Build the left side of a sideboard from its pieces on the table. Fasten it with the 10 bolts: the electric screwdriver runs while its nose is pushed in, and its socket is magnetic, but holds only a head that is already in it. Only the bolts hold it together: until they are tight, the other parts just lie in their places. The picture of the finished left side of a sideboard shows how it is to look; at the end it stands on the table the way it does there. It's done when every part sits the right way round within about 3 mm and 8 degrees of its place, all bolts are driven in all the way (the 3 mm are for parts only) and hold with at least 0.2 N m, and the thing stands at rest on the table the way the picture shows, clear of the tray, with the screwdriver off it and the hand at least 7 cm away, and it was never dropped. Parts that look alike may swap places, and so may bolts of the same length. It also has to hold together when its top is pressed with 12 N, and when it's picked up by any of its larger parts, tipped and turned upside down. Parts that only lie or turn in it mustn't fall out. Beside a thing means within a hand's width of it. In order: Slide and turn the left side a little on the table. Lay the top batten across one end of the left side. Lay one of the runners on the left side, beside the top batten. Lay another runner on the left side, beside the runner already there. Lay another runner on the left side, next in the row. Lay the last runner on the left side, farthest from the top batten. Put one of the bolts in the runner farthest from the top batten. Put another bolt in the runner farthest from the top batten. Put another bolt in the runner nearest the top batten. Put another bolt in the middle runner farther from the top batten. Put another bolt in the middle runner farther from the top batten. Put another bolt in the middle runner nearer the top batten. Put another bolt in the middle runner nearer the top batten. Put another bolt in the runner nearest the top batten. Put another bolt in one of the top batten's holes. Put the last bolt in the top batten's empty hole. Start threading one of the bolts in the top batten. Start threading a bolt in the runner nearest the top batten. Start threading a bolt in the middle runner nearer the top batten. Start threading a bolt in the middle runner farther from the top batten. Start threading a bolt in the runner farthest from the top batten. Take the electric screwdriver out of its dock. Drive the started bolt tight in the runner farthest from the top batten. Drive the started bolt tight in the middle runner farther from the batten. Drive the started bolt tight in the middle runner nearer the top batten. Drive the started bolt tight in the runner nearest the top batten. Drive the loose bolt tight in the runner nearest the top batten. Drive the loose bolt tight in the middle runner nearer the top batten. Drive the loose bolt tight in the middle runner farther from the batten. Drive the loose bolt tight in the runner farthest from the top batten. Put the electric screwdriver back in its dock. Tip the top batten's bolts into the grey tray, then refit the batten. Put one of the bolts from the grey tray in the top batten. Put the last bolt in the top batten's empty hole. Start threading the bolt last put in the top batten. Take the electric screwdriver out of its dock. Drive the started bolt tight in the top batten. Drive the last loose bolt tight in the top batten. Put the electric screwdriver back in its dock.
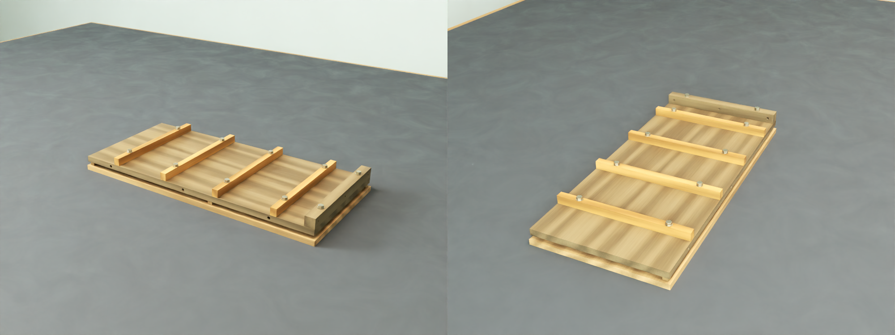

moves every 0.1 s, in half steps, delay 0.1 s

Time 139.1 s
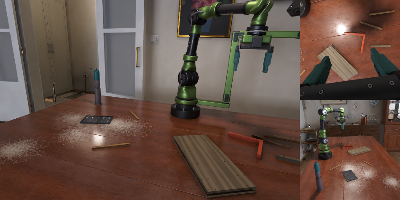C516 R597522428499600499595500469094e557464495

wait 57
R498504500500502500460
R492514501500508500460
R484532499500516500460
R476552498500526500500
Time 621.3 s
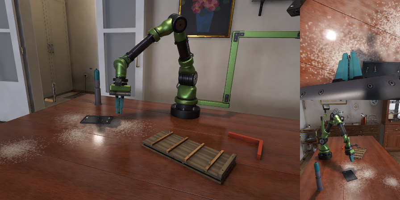C516 R467577447496598482404491475006e531474469

R589480452540482504500
R580486444535482508500
R573496437530480513500
R568506430525480518500
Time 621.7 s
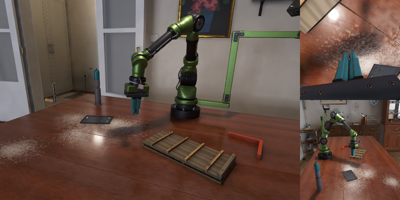C516 R487572435489599513410495458006e551475462

R567512424521480522500
R565514421519480523500
R561516421519480523500
R559518420519480521500
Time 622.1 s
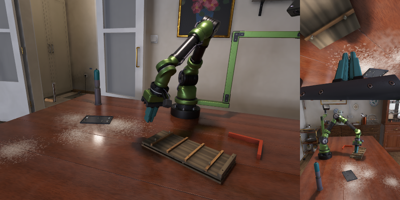C516 R502575418470592525419489443006e566483451

R560518419521480522500
R559518420521482522500
R556518430521484520500
R545520445518486515500
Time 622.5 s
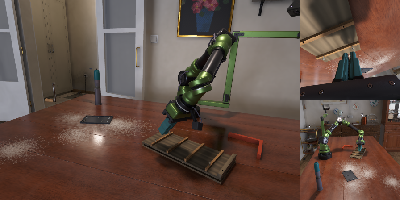C516 R515579400451580534430486430006e577499441

R533522461513490510500
R518522477507494505500
R506520489
R501516496
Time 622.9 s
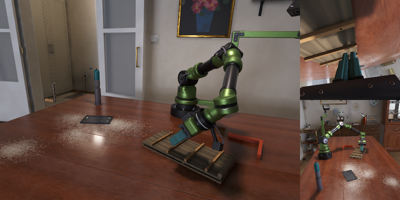C516 R522583393443573537435488425006e579508437

R500510498500500500500
hold
hold
hold
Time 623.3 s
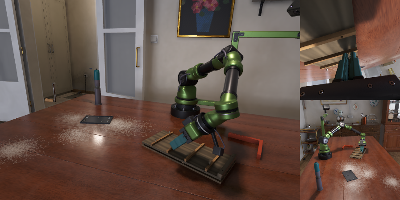C516 R522585392443573537435488425006e579509436

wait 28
R498502502
hold
R498504500
R498508500
R500508500
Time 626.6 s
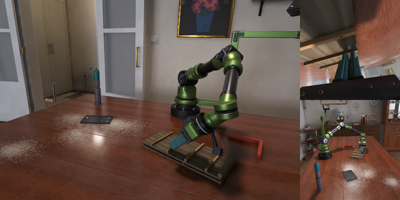C516 R521586392443573537435488425006e579509436

R500508500
R500506500
R500500500
hold
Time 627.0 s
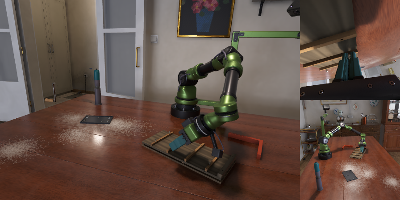C516 R521586392443573537435488425006e579510436

hold
hold
hold
hold
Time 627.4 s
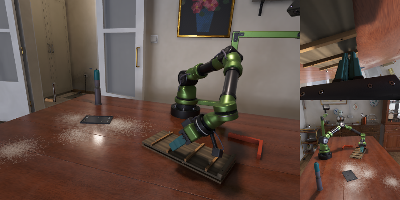C516 R521586392443573537435488425006e579510436

hold
hold
hold
hold
hold
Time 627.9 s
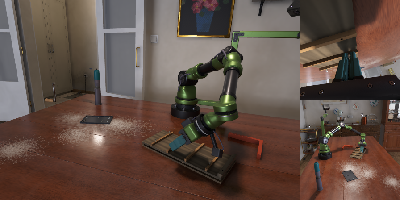C516 R521586392443573537435488425006e579510436

hold
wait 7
R500496500
R500494500
hold
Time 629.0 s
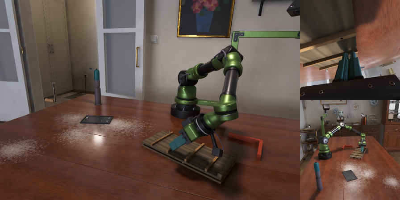C516 R521586392443573537435488425006e579509436

R500502500
hold
hold
hold
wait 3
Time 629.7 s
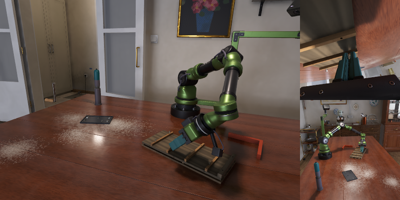C516 R521586392443573537435488425006e579509436

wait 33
R500502500
R500504500
R500506500
hold
R500502500
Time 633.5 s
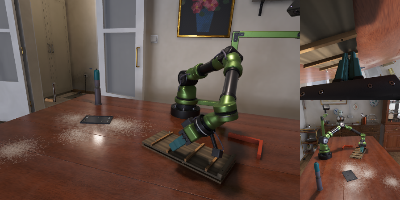C516 R521587392443573537435488425006e579510436

R500502500
hold
hold
R500502500
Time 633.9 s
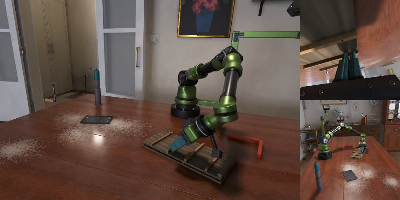C516 R521587392443573537435488425006e579510436

R500506500500500500514
R500506500500500500505
hold
hold
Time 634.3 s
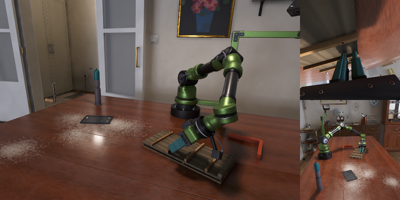C516 R521588392443573537435488425020e579511435

hold
hold
hold
R502496500
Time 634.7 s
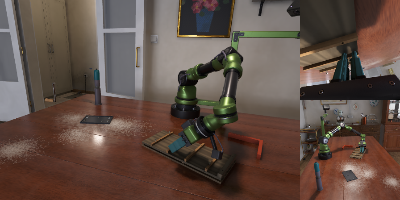C516 R521588392443573537435488425011e579510435

R502492498
R502490498
R502490498
R502490498
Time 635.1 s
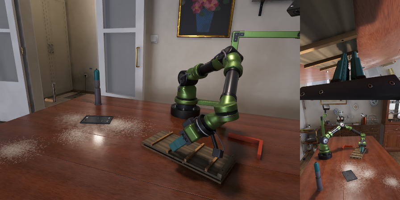C516 R522586392443573537435488425011e579510436

R502490498
hold
hold
hold
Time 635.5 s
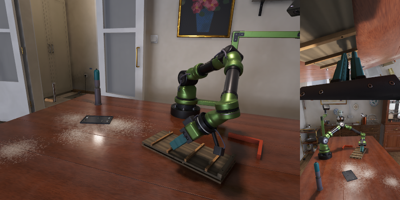C516 R522585392443573537435488425011e579509436

hold
hold
hold
hold
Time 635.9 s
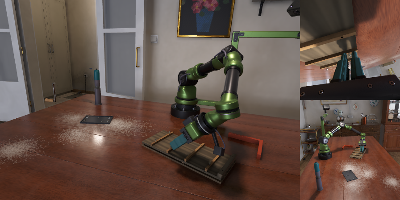C516 R522585392443573537435488425011e579509436

hold
hold
hold
hold
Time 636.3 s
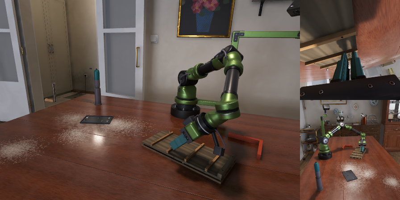C516 R522585392443573537435488425011e579509436

hold
hold
hold
hold
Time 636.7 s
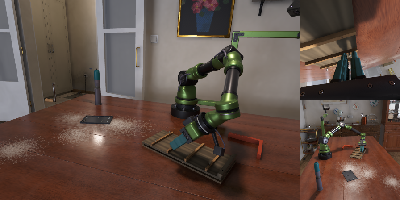C516 R522585392443573537435488425011e579509436

hold
hold
hold
hold
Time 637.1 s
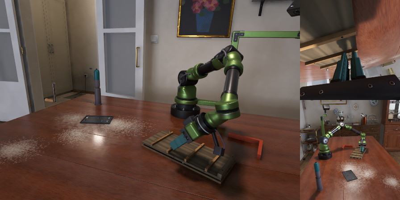C516 R522585392443573537435488425011e579509436

hold
hold
hold
hold
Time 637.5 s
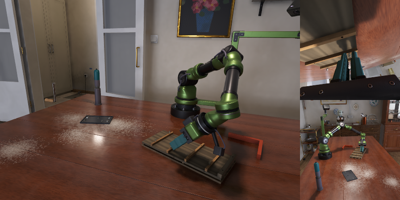C516 R522585392443573537435488425011e579509436

hold
hold
hold
hold
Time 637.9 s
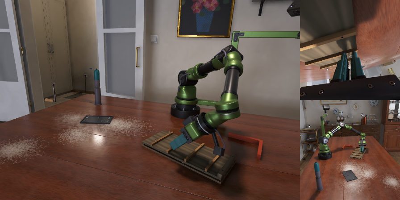C516 R522585392443573537435488425011e579509436

hold
hold
hold
hold
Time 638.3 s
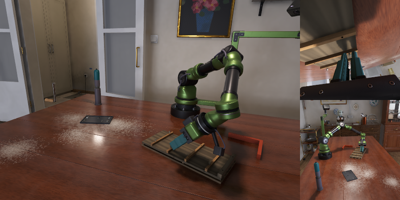C516 R522585392443573537435488425011e579509436

hold
hold
hold
hold
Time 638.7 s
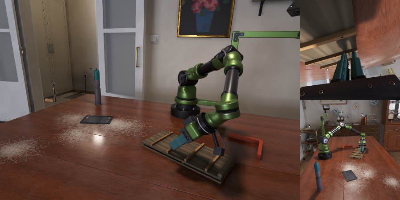C516 R522585392443573537435488425011e579509436

hold
hold
hold
hold
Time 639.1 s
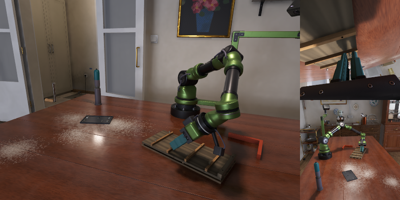C516 R522585392443573537435488425011e579509436

hold
hold
hold
hold
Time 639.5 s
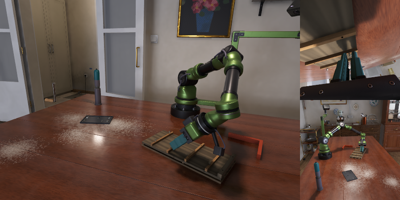C516 R522585392443573537435488425011e579509436

hold
hold
R500498500
R500494500
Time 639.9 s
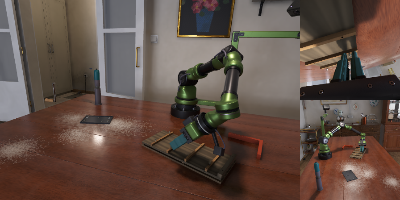C516 R522585392443573537435488425011e579509436

R500486500498500500517
R495472505492502499500
R486456514488504498500
R472442526480506497500
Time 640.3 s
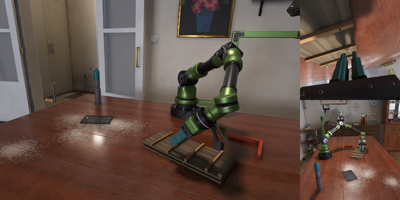C516 R521580393444575535434485426021e579506438

R460436536475508494500
R448442544471510493500
R439454551469510493500e476428559
R434466556469512491500
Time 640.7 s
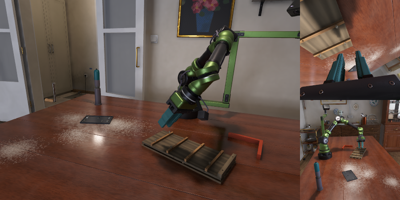C516 R509566403450584520428473436028e575486452

R430474560469512491500
R427476565471512489500
R428476567471510489500
R428476567469512489500
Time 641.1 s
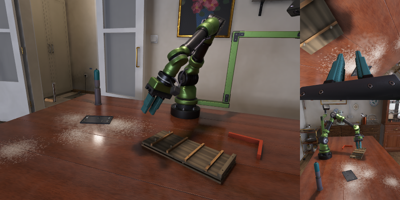C516 R494561417458591503421466449028e564473466

R428478567469512489500
R428484567472512487500
R426492567472512485500
R424500567472512485500
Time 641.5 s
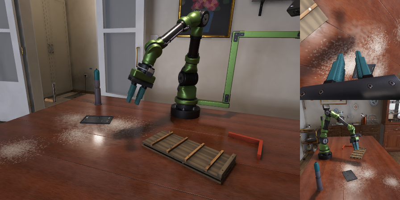C516 R477557432468593485413464465028e551466481

R424508567474512486500
R427512565474512486500
R425516565472512485500
R424518567472512483500
